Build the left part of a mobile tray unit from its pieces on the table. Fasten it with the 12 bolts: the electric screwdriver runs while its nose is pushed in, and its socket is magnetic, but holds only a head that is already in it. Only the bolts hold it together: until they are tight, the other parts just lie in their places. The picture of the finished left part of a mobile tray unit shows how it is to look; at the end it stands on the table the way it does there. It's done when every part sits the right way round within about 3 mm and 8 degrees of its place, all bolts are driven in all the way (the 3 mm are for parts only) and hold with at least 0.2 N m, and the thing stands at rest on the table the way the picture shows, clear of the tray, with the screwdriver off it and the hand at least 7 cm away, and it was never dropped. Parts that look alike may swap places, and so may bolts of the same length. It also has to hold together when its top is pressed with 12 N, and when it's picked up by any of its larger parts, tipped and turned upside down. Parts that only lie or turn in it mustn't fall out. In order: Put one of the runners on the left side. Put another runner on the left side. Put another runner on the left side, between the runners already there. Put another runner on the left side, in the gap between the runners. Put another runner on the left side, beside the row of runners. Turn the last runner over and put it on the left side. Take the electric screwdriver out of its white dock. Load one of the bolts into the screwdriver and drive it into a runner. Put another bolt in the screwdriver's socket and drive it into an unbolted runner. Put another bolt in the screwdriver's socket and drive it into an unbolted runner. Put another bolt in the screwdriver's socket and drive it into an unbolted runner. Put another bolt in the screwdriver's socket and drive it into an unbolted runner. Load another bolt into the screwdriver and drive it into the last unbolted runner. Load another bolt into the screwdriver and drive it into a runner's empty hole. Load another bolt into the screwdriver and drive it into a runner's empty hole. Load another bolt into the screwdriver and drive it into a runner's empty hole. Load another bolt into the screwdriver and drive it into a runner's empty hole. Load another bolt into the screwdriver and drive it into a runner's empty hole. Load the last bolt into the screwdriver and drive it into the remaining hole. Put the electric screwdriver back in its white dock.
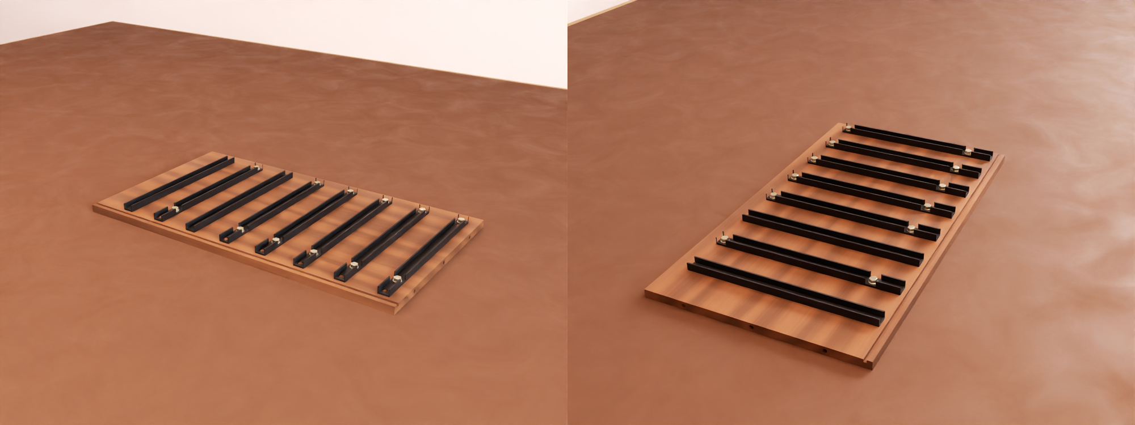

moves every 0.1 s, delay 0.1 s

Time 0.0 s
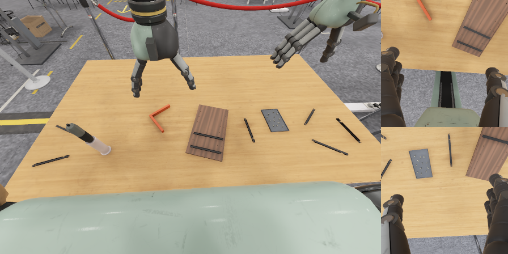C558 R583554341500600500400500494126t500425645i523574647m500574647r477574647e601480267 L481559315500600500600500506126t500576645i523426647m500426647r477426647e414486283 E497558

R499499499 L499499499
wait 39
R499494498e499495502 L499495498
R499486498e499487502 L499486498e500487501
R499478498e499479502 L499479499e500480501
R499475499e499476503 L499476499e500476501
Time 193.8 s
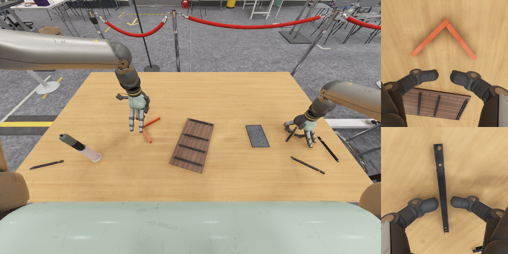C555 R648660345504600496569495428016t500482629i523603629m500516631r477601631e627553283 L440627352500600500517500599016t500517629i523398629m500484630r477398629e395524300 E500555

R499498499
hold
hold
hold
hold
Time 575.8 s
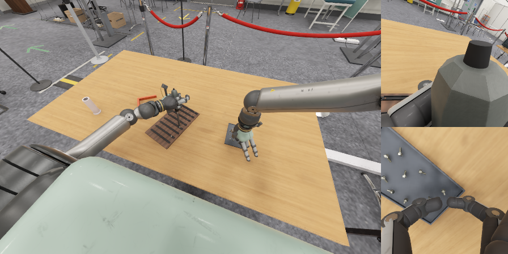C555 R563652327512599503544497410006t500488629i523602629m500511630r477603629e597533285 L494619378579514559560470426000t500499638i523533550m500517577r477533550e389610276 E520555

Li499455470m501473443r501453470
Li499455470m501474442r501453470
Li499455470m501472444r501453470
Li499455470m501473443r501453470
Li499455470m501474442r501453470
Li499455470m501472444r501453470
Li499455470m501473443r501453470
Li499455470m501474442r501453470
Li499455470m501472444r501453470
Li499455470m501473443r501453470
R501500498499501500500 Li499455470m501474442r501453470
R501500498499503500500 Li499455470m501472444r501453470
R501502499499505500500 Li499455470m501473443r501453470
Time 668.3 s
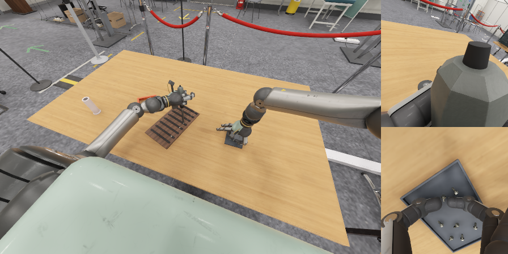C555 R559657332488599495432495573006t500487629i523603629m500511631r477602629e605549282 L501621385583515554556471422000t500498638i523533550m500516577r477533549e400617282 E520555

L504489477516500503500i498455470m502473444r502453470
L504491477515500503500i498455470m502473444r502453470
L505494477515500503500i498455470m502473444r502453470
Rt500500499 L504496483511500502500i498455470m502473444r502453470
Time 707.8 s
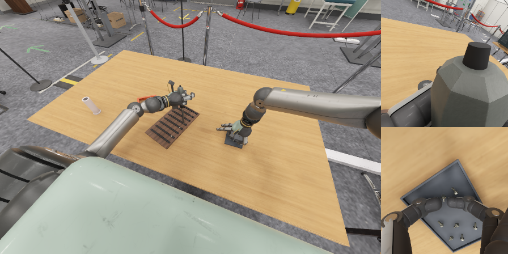C555 R559657332488599496432495573006t500487629i523603629m500511631r477602629e605549282 L501621385583515554556468423000t500497638i523533550m500516577r477533549e401618282 E520555

L501498498i498455470m502473444r502453470
Li498455470m502473444r502453470
Li498455470m502473444r502453470
Li498455470m502473444r502453470
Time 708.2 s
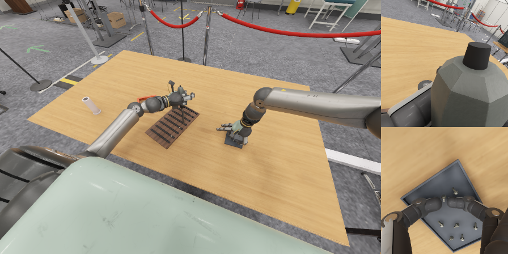C555 R559657332488599495432495573006t500487629i523603629m500511631r477602629e605549282 L501621385583516554556468423000t500497638i523533550m500516577r477533549e401618282 E520555

Li498455470m502473444r502453470
Li498455470m502473444r502453470
Rt500499500 Li498455470m502473444r502453470
Li498455470m502473444r502453470
Li498455470m502473444r502453470
Li498455470m502473444r502453470
Li498455470m502473444r502453470
Li498455470m502473444r502453470
Rt500500501 Li498455470m502473444r502453470
Li498455470m502473444r502453470
Li498455470m502473444r502453470
Li498455470m502473444r502453470
Li498455470m502473444r502453470
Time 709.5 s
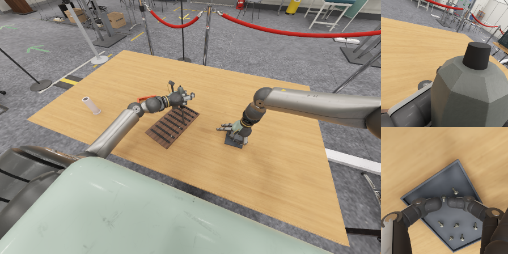C555 R559657332488599496432495573006t500487629i523603629m500511631r477602629e605549282 L501621385583516554556468423000t500497638i523533550m500516577r477533549e402618282 E520555

Li498455470m502473444r502453470
Li498455470m502473444r502453470
Li498455470m502473444r502453470
Li498455470m502473444r502453470
Li498455470m502473444r502453470
Li498455470m502473444r502453470
Li498455470m502473444r502453470
Li498455470m502473444r502453470
Li498455470m502473444r502453470
Li498455470m502473444r502453470
Li498455470m502473444r502453470
Li498455470m502473444r502453470
Li498455470m502473444r502453470
Li498455470m502473444r502453470
Li498455470m502473444r502453470
Lt500484491i498455470m502473444r502453470
Rt500501500 Li498455470m502473444r502453470
Li498455470m502473444r502453470
Li498455470m502473444r502453470
Li498455470m502473444r502453470
Lt500485493i498455470m502473444r502453470
Li498455470m502473444r502453470
Rt500499500 Li498455470m502473444r502453470
Lt500485493i498455470m502473444r502453470
Li498455470m502473444r502453470
Li498455470m502473444r502453470
Li498455470m502473444r502453470
Li498455470m502473444r502453470
Li498455470m502473444r502453470
Li498455470m502473444r502453470
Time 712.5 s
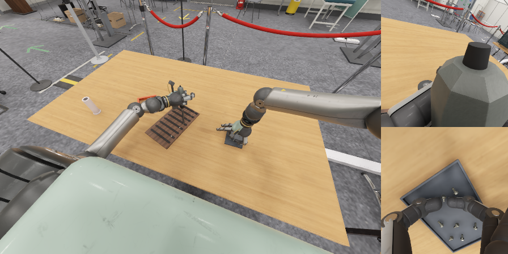C555 R559657332488599496432495573006t500487629i523603629m500511631r477602629e605549282 L501621385583516554556468423000t500498638i523533550m500516577r477533549e402618282 E520555

Li498455470m502473444r502453470
Li498455470m502473444r502453470
Li498455470m502473444r502453470
Li498455470m502473444r502453470
Li498455470m502473444r502453470
Li498455470m502473444r502453470
Rt500499501 Li498455470m502473444r502453470
Li498455470m502473444r502453470
Li498455470m502473444r502453470
Li498455470m502473444r502453470
Li498455470m502473444r502453470
Li498455470m502473444r502453470
Li498455470m502473444r502453470
Li498455470m502473444r502453470
Li498455470m502473444r502453470
Lt500485493i498455470m502473444r502453470
Li498455470m502473444r502453470
Li498455470m502473444r502453470
Li498455470m502473444r502453470
Li498455470m502473444r502453470
Li498455470m502473444r502453470
Li498455470m502473444r502453470
Li498455470m502473444r502453470
Li498455470m502473444r502453470
Li498455470m502473444r502453470
Li498455470m502473444r502453470
Li498455470m502473444r502453470
Li498455470m502473444r502453470
Li498455470m502473444r502453470
Lt500484492i498455470m502473444r502453470
Li498455470m502473444r502453470
Li498455470m502473444r502453470
Li498455470m502473444r502453470
Li498455470m502473444r502453470
Li498455470m502473444r502453470
Li498455470m502473444r502453470
Li498455470m502473444r502453470
Rt500499500 Li498455470m502473444r502453470
Li498455470m502473444r502453470
Rt500499500 Li498455470m502473444r502453470
Rt500500501 Li498455470m502473444r502453470
Rt500501500 Li498455470m502473444r502453470
Lt500484491i498455470m502473444r502453470
Li498455470m502473444r502453470
Li498455470m502473444r502453470
Li498455470m502473444r502453470
Li498455470m502473444r502453470
Rt500499500 Li498455470m502473444r502453470
Lt500485493i498455470m502473444r502453470
Li498455470m502473444r502453470
Rt500500501 Li498455470m502473444r502453470
Lt500485493i498455470m502473444r502453470
Rt500500501 Li498455470m502473444r502453470
Li498455470m502473444r502453470
Li498455470m502473444r502453470
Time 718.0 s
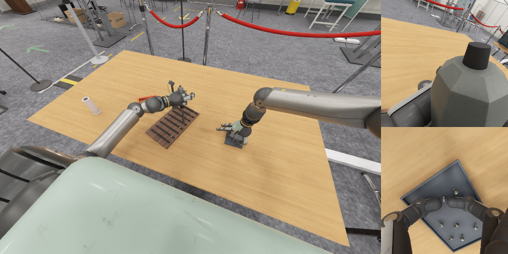C555 R559657332488599496432495573006t500487629i523603629m500511631r477602629e605549282 L501621385583516554556468423000t500497638i523533550m500516577r477533549e402618282 E520555

Li498455470m502473444r502453470
Li498455470m502473444r502453470
Li498455470m502473444r502453470
Li498455470m502473444r502453470
Li498455470m502473444r502453470
Li498455470m502473444r502453470
Li498455470m502473444r502453470
Li498455470m502473444r502453470
Li498455470m502473444r502453470
Rt500499500 Li498455470m502473444r502453470
Li498455470m502473444r502453470
Li498455470m502473444r502453470
Li498455470m502473444r502453470
Li498455470m502473444r502453470
Li498455470m502473444r502453470
Li498455470m502473444r502453470
Li498455470m502473444r502453470
Li498455470m502473444r502453470
Li498455470m502473444r502453470
Li498455470m502473444r502453470
Li498455470m502473444r502453470
Rt500500501 Li498455470m502473444r502453470
Li498455470m502473444r502453470
Li498455470m502473444r502453470
Li498455470m502473444r502453470
Li498455470m502473444r502453470
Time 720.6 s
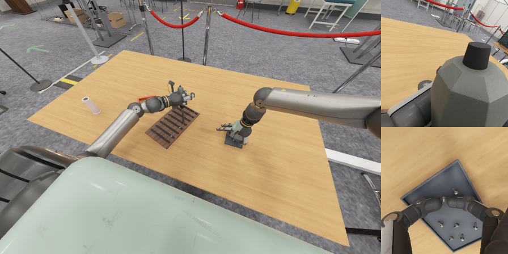C555 R559657332488599496432495573006t500487629i523603629m500511631r477602629e605549282 L501621385583516554556468423000t500497638i523533550m500516577r477533549e402618282 E520555

Li498455470m502473444r502453470
Li498455470m502473444r502453470
Rt500500499 Li498455470m502473444r502453470
Rt500500499 Li498455470m502473444r502453470
Rt500500499 Li498455470m502473444r502453470
Rt500500501 Li498455470m502473444r502453470
Rt500500501 Li498455470m502473444r502453470
Li498455470m502473444r502453470
Li498455470m502473444r502453470
Li498455470m502473444r502453470
Li498455470m502473444r502453470
Li498455470m502473444r502453470
Li498455470m502473444r502453470
Rt500499500 Li498455470m502473444r502453470
Li498455470m502473444r502453470
Li498455470m502473444r502453470
Li498455470m502473444r502453470
Li498455470m502473444r502453470
Li498455470m502473444r502453470
Rt500500501 Li498455470m502473444r502453470
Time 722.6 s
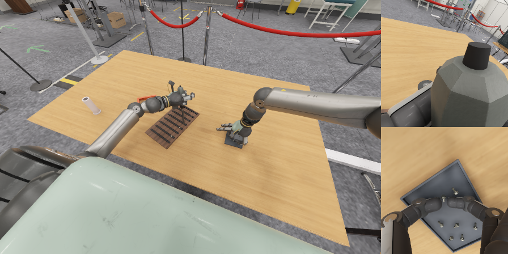C555 R559657332488599496432495573006t500487629i523603629m500511631r477602629e605549282 L501621385583516554556468423000t500497638i523533550m500516577r477533549e402618282 E520555

Li498455470m502473444r502453470
L501499499i498455470m502473444r502453470
L502499499500501501500i498455470m502473444r502453470
L501498500i498455470m502473444r502453470
Li498455470m502473444r502453470
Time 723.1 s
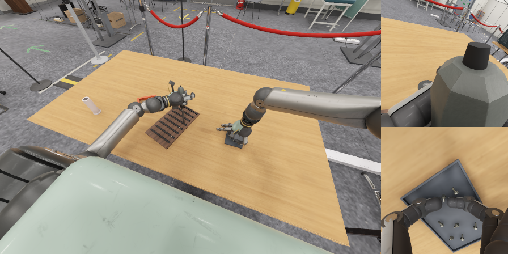C555 R559657332488599496432495573006t500487629i523603629m500511631r477602629e605549282 L501621385583516553555468423000t500497638i523533550m500516577r477533549e402618282 E520555

L500498500i498455470m502473444r502453470
L501496496503500501500i498455470m502473444r502453470
L502491487509500502500i498455470m502473444r502453470
L503488479514500503500i498455470m502473444r502453470
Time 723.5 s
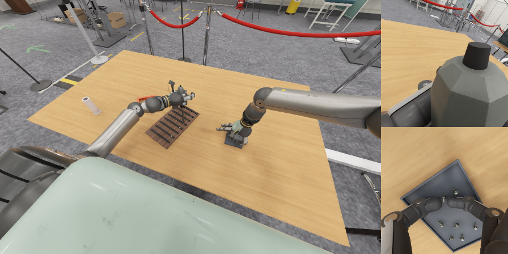C555 R559657332488599495432495573006t500487629i523603629m500511631r477602629e605549282 L501620384583514553555472422000t500497638i523533550m500516577r477533549e402618282 E520555

L504489476516499503500i498455470m502473444r502453470
L505490477516500503500i498455470m502473444r502453470
L504492477515500503500i498455470m502473444r502453470
Rt500499500 L502495481512500502500i498455470m502473444r502453470
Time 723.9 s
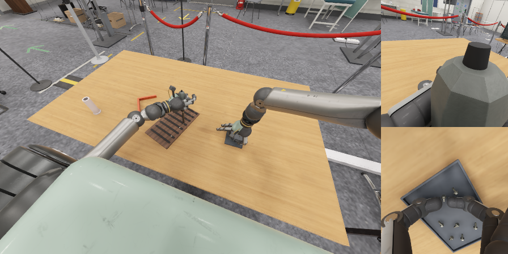C555 R559657332488599496432495573006t500488629i523603629m500511631r477602629e605549282 L503616375583505556556493418000t500497638i523533550m500516577r477533549e399620274 E520555

L502498488507500501500i498455470m502473444r502453470
Li498455470m502473444r502453470
Li498455470m502473444r502453470
Li498455470m502473444r502453470
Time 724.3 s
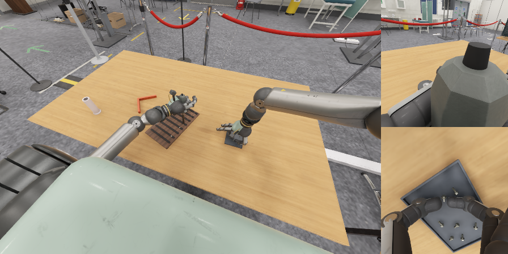C555 R559657332488599496432495573006t500487629i523603629m500511631r477602629e605549282 L504615371583501556556501417000t500497638i523533550m500516577r477533549e398620270 E520555

Li498455470m502473444r502453470
Li498455470m502473444r502453470
Li498455470m502473444r502453470
Li498455470m502473444r502453470
Rt500500501 L500499499i498455470m502473444r502453470
L501496499i498455470m502473444r502453470
L501494499i498455470m502473444r502453470
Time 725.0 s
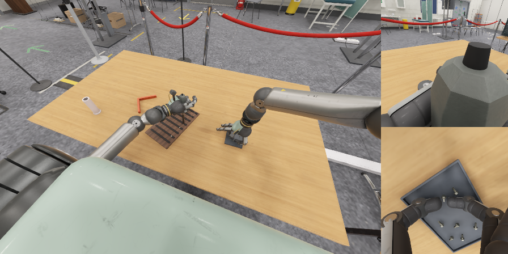C555 R559657332488599496432495573006t500487629i523603629m500511631r477602629e605549282 L504615371583502556556501417000t500497638i523533550m500516577r477533549e398620270 E520555

L500492499i498455470m502473444r502453470
L499493501498500500500i498455470m502473444r502453470
L498497507493500499500i498455470m502473444r502453470
L497502516487500498500i498455470m502473444r502453470
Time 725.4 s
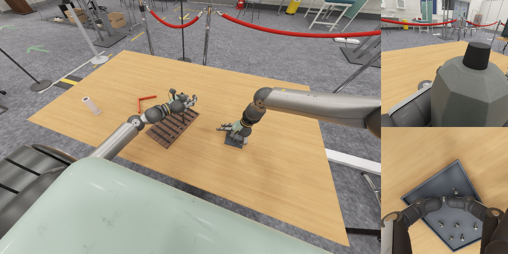C555 R559657332488599496432495573006t500487629i523603629m500511631r477602629e605549282 L504613372583501556556500417000t500497638i523533550m500516577r477533549e398620270 E520555

L497507524481500498500i498455470m502473444r502453470
L497510525479500498500i498455470m502473444r502453470
L497509520482500498500i498455470m502473444r502453470
L498506511488500499500i498455470m502473444r502453470
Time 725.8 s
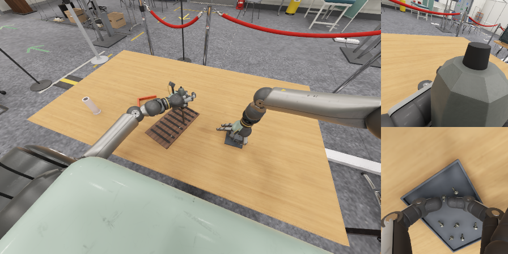C555 R559657332488599496432495573006t500487629i523603629m500511631r477602629e605549282 L502616380583510555556481419000t500497638i523533550m500516577r477533549e400618279 E520555

L499501504i498455470m502473444r502453470
Li498455470m502473444r502453470
Rt500500499 Li498455470m502473444r502453470
Rt500500499 Li498455470m502473444r502453470
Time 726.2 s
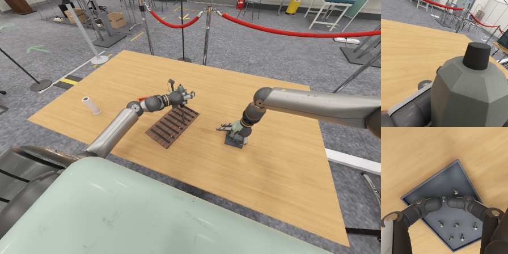C555 R559657332488599496432495573006t500487629i523603629m500511631r477602629e605549282 L501619384583516553555468423000t500497638i523533550m500516577r477533549e401618282 E520555

Rt500499500 Li498455470m502473444r502453470
Rt500500501 Li498455470m502473444r502453470
Li498455470m502473444r502453470
Li498455470m502473444r502453470
Li498455470m502473444r502453470
Li498455470m502473444r502453470
Li498455470m502473444r502453470
Li498455470m502473444r502453470
Rt500499500 Li498455470m502473444r502453470
Li498455470m502473444r502453470
Li498455470m502473444r502453470
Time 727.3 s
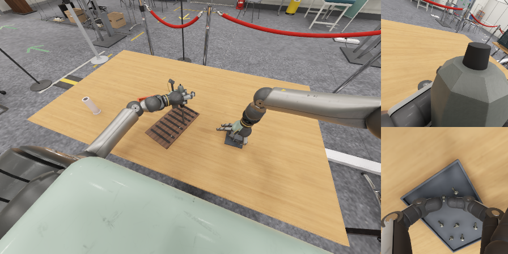C555 R559657332488599496432495573006t500488629i523603629m500511631r477602629e605549282 L501619384583516553555469423000t500497638i523533550m500516577r477533549e401618282 E520555

Li498455470m502473444r502453470
Li498455470m502473444r502453470
Li498455470m502473444r502453470
Li498455470m502473444r502453470
Li498455470m502473444r502453470
Li498455470m502473444r502453470
Li498455470m502473444r502453470
Li498455470m502473444r502453470
Li498455470m502473444r502453470
Li498455470m502473444r502453470
Li498455470m502473444r502453470
Li498455470m502473444r502453470
Rt500500501 Li498455470m502473444r502453470
Li498455470m502473444r502453470
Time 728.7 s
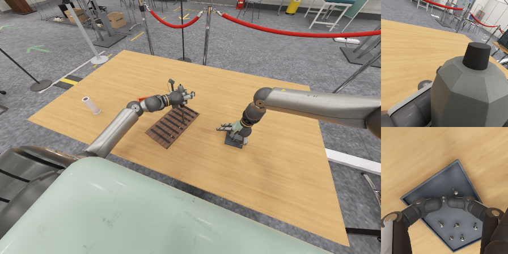C555 R559657332488599496432495573006t500487629i523603629m500511631r477602629e605549282 L501619384583516553555469423000t500497638i523533550m500516577r477533549e401618282 E520555

Li498455470m502473444r502453470
Li498455470m502473444r502453470
Li498455470m502473444r502453470
Li498455470m502473444r502453470
Li498455470m502473444r502453470
Li498455470m502473444r502453470
Li498455470m502473444r502453470
Rt500499500 Li498455470m502473444r502453470
Li498455470m502473444r502453470
Li498455470m502473444r502453470
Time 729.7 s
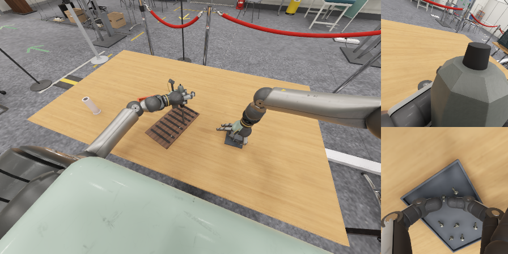C555 R559657332488599496432495573006t500487629i523603629m500511631r477602629e605549282 L501619384583516553555469423000t500497638i523533550m500516577r477533549e401618282 E520555

Li498455470m502473444r502453470
Rt500499501 Li498455470m502473444r502453470
Li498455470m502473444r502453470
Li498455470m502473444r502453470
Li498455470m502473444r502453470
Li498455470m502473444r502453470
Li498455470m502473444r502453470
Li498455470m502473444r502453470
Li498455470m502473444r502453470
Rt500500501 Li498455470m502473444r502453470
Li498455470m502473444r502453470
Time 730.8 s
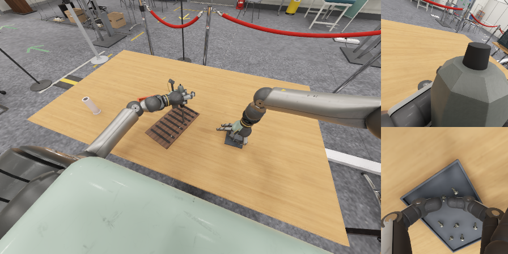C555 R559657332488599496432495573006t500487629i523603629m500511631r477602629e605549282 L501619384583516553555469423000t500497638i523533550m500516577r477533549e401618282 E520555

Li498455470m502473444r502453470
Li498455470m502473444r502453470
Li498455470m502473444r502453470
Li498455470m502473444r502453470
Li498455470m502473444r502453470
Li498455470m502473444r502453470
Rt500499500 Li498455470m502473444r502453470
Li498455470m502473444r502453470
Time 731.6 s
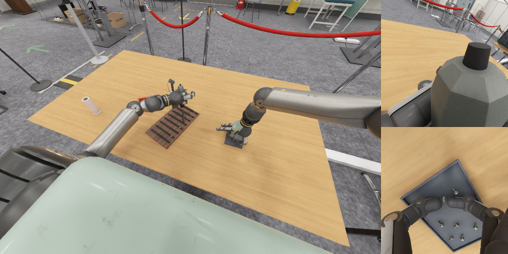C555 R559657332488599496432495573006t500487629i523603629m500511631r477602629e605549282 L501619384583516553555469423000t500497638i523533550m500516577r477533549e401618282 E520555

Li498455470m502473444r502453470
Li498455470m502473444r502453470
Li498455470m502473444r502453470
Li498455470m502473444r502453470
Li498455470m502473444r502453470
Li498455470m502473444r502453470
Li498455470m502473444r502453470
Li498455470m502473444r502453470
Li498455470m502473444r502453470
Li498455470m502473444r502453470
Li498455470m502473444r502453470
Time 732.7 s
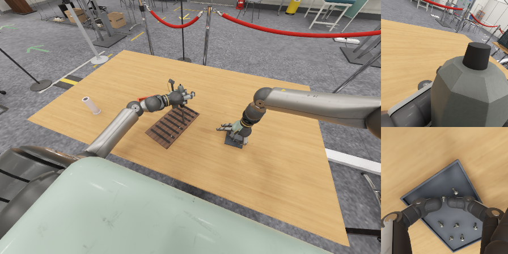C555 R559657332488599496432495573006t500487629i523603629m500511631r477602629e605549282 L501619384583516553555469423000t500497638i523533550m500516577r477533549e401618282 E520555

Li498455470m502473444r502453470
Rt500500501 Li498455470m502473444r502453470
Li498455470m502473444r502453470
Li498455470m502473444r502453470
Li498455470m502473444r502453470
Li498455470m502473444r502453470
Li498455470m502473444r502453470
Li498455470m502473444r502453470
Li498455470m502473444r502453470
Li498455470m502473444r502453470
Li498455470m502473444r502453470
Li498455470m502473444r502453470
Li498455470m502473444r502453470
Rt500499500 Li498455470m502473444r502453470
Li498455470m502473444r502453470
Li498455470m502473444r502453470
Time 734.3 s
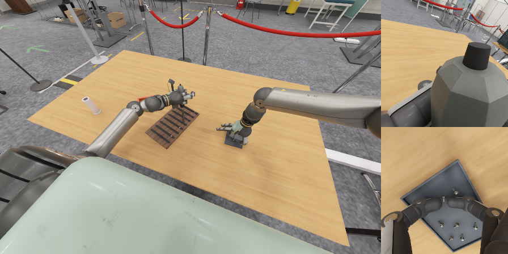C555 R559657332488599496432495573006t500487629i523603629m500511631r477602629e605549282 L501619384583516553555469423000t500497638i523533550m500516577r477533549e401618282 E520555

Li498455470m502473444r502453470
Li498455470m502473444r502453470
Li498455470m502473444r502453470
L500499499i498455470m502473444r502453470
L500500499i498455470m502473444r502453470
L500501500i498455470m502473444r502453470
L500502500i498455470m502473444r502453470
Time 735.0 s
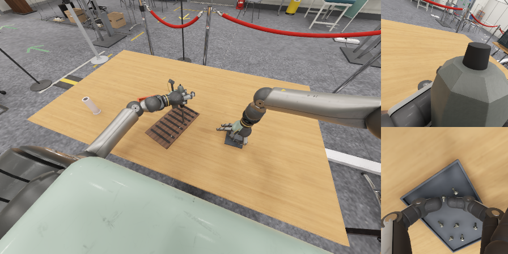C555 R559657332488599496432495573006t500487629i523603629m500511631r477602629e605549282 L501619384583516553555469423000t500497638i523533550m500516577r477533549e401618282 E520555

Rt500500501 L500503500i498455470m502473444r502453470
L499504500i498455470m502473444r502453470
L500503499i498455470m502473444r502453470
L500502499i498455470m502473444r502453470
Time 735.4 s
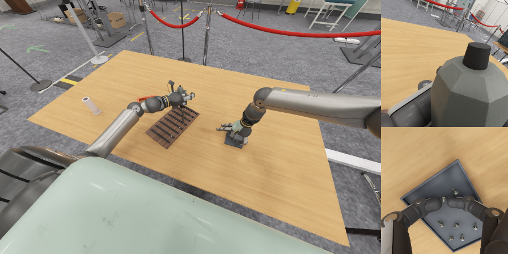C555 R559657332488599496432495573006t500487629i523603629m500511631r477602629e605549282 L501621385583516553555469423000t500497638i523533550m500516577r477533549e402618282 E520555

L500498499i498455470m502473444r502453470
Li498455470m502473444r502453470
Li498455470m502473444r502453470
Li498455470m502473444r502453470
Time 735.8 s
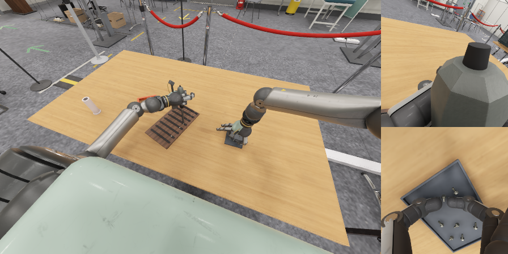C555 R559657332488599496432495573006t500488629i523603629m500511631r477602629e605549282 L501621385583516553556468423000t500497638i523533550m500516577r477533549e402618282 E520555

Li498455470m502473444r502453470
Li498455470m502473444r502453470
Li498455470m502473444r502453470
Li498455470m502473444r502453470
Rt500499500 Li498455470m502473444r502453470
Li498455470m502473444r502453470
Li498455470m502473444r502453470
Li498455470m502473444r502453470
Li498455470m502473444r502453470
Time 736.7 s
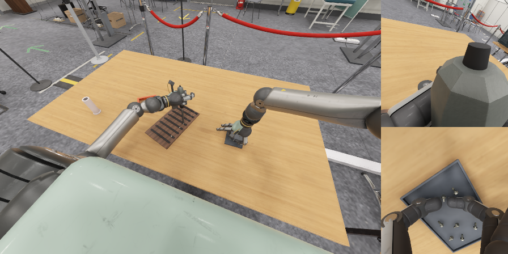C555 R559657332488599496432495573006t500487629i523603629m500511631r477602629e605549282 L501621385583516553555469423000t500497638i523533550m500516577r477533549e402618282 E520555

Li498455470m502473444r502453470
Li498455470m502473444r502453470
Li498455470m502473444r502453470
Li498455470m502473444r502453470
Li498455470m502473444r502453470
Li498455470m502473444r502453470
Li498455470m502473444r502453470
Li498455470m502473444r502453470
Rt500500501 Li498455470m502473444r502453470
Li498455470m502473444r502453470
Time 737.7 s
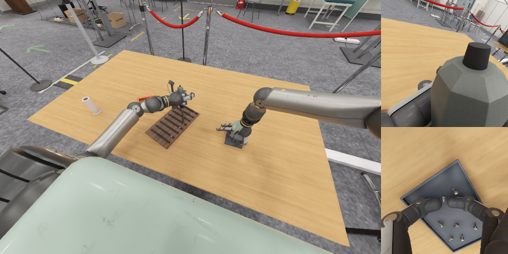C555 R559657332488599496432495573006t500487629i523603629m500511631r477602629e605549282 L501621385583516553555469423000t500497638i523533550m500516577r477533549e402618282 E520555

Li498455470m502473444r502453470
Li498455470m502473444r502453470
Li498455470m502473444r502453470
Li498455470m502473444r502453470
Li498455470m502473444r502453470
Li498455470m502473444r502453470
Li498455470m502473444r502453470
Li498455470m502473444r502453470
Li498455470m502473444r502453470
Li498455470m502473444r502453470
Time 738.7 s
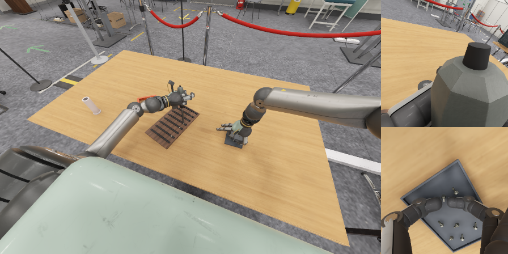C555 R559657332488599496432495573006t500487629i523603629m500511631r477602629e605549282 L501621385583516553555469423000t500497638i523533550m500516577r477533549e402618282 E520555

Rt500499500 Li498455470m502473444r502453470
Li498455470m502473444r502453470
Li498455470m502473444r502453470
Li498455470m502473444r502453470
Li498455470m502473444r502453470
L501499498i498455470m502473444r502453470
Li498455470m502473444r502453470
Li498455470m502473444r502453470
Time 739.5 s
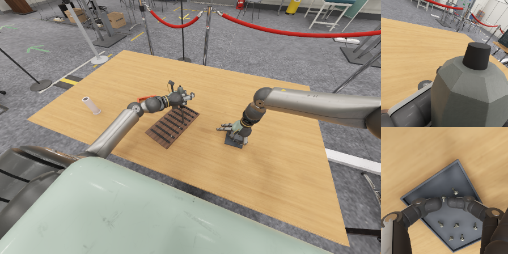C555 R559657332488599496432495573006t500487629i523603629m500511631r477602629e605549282 L501621385583516553555469423000t500497638i523533550m500516577r477533549e402618282 E520555

Li498455470m502473444r502453470
Li498455470m502473444r502453470
Rt500500501 Li498455470m502473444r502453470
Li498455470m502473444r502453470
Li498455470m502473444r502453470
Li498455470m502473444r502453470
Li498455470m502473444r502453470
Li498455470m502473444r502453470
Li498455470m502473444r502453470
Li498455470m502473444r502453470
Li498455470m502473444r502453470
Li498455470m502473444r502453470
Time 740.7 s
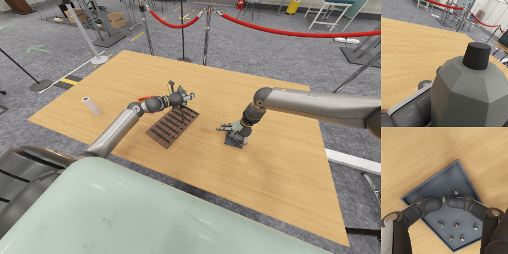C555 R559657332488599496432495573006t500487629i523603629m500511631r477602629e605549282 L501621385583516553556469423000t500497638i523533550m500516577r477533549e402618282 E520555

Li498455470m502473444r502453470
Li498455470m502473444r502453470
Li498455470m502473444r502453470
Rt500499500 Li498455470m502473444r502453470
Li498455470m502473444r502453470
Li498455470m502473444r502453470
Li498455470m502473444r502453470
Li498455470m502473444r502453470
Li498455470m502473444r502453470
Li498455470m502473444r502453470
Li498455470m502473444r502453470
Li498455470m502473444r502453470
Li498455470m502473444r502453470
Li498455470m502473444r502453470
Li498455470m502473444r502453470
Rt500500501 Li498455470m502473444r502453470
Li498455470m502473444r502453470
Li498455470m502473444r502453470
Li498455470m502473444r502453470
Li498455470m502473444r502453470
Li498455470m502473444r502453470
Rt500500499 Li498455470m502473444r502453470
Rt500500499 Li498455470m502473444r502453470
Rt500500499 Li498455470m502473444r502453470
Rt500500501 Li498455470m502473444r502453470
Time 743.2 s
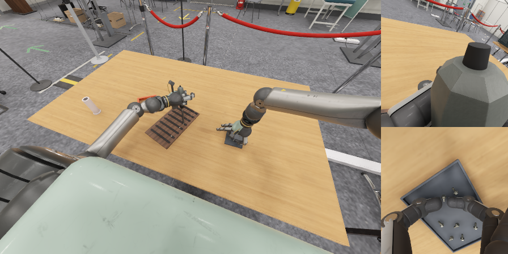C555 R559657332488599496432495573006t500488628i523603629m500511631r477602629e605549282 L501621385583516553556468423000t500497638i523533550m500516577r477533549e402618282 E520555

Rt500500501 Li498455470m502473444r502453470
Li498455470m502473444r502453470
Li498455470m502473444r502453470
Li498455470m502473444r502453470
Li498455470m502473444r502453470
Li498455470m502473444r502453470
Rt500499500 Li498455470m502473444r502453470
L501494492505500501500i498455470m502473444r502453470
L503490484512500502500i498455470m502473444r502453470
